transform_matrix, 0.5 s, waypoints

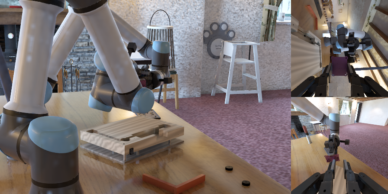R 421 34 252, 61 72 -34, 77 -64 0, 19. L 460 126 199, -61 -79 3, -7 10 99, 36. Camera -56 -1439 525, 32 92 -22, 95 -32 2
right matrix: 0.215 0.766 0.606 0.421 0.261 -0.643 0.720 0.034 0.941 0.003 -0.338 0.252; gripper: 0.019
left matrix: 0.791 -0.070 -0.608 0.460 -0.602 0.096 -0.793 0.126 0.114 0.993 0.033 0.199; gripper: 0.036

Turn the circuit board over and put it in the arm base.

right matrix: 0.216 0.766 0.605 0.421 0.260 -0.643 0.721 0.033 0.941 0.001 -0.338 0.252; gripper: 0.015
left matrix: 0.772 0.200 -0.603 0.476 -0.635 0.244 -0.733 0.101 0.000 0.949 0.316 0.221; gripper: 0.027
